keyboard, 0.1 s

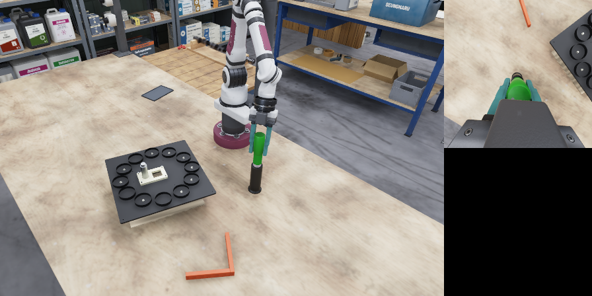R 120 631 807, -9 96 -27, -95 0 31, 34. Camera 810, 0 61 79, 100 -1 0

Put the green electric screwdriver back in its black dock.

> f1 z26
